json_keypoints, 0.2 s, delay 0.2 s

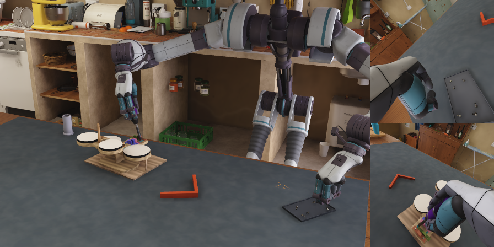R 649 -423 951, -12 21 -97, 97 23 -7, 25, tips 22 36 153, 33 80 154, 9 82 153. L 781 362 830, 0 0 -100, -91 42 0, 0, tips 24 -44 134, 27 -72 136, 9 -54 93. Base. Camera 2017 472 1547, -84 -41 -37, -44 90 0
{"right": {"points": [663.7, -448.3, 1066.9, 627.1, -428.3, 952.2, 670.4, -417.9, 948.9], "thumb": [22.4, 36.2, 152.7], "index": [33.2, 80.4, 154.0], "middle": [9.3, 82.1, 152.9]}, "left": {"points": [781.0, 361.9, 950.2, 771.9, 365.9, 830.2, 790.1, 357.5, 830.2], "thumb": [24.5, -44.2, 133.8], "index": [26.9, -72.2, 135.7], "middle": [8.5, -54.3, 92.5]}, "base": [0.0, 0.0, 0.000]}

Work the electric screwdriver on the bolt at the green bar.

{"right": {"points": [662.8, -448.4, 1066.8, 633.4, -422.5, 952.5, 662.8, -421.8, 948.9], "thumb": [24.1, 62.3, 144.5], "index": [31.0, 68.9, 150.1], "middle": [8.2, 68.0, 147.4]}, "left": {"points": [780.7, 362.3, 950.2, 771.7, 366.3, 830.2, 789.8, 357.9, 830.2], "thumb": [24.4, -44.3, 133.8], "index": [26.8, -72.2, 135.7], "middle": [8.5, -54.4, 92.6]}, "base": [-0.2, 0.0, 0.000]}
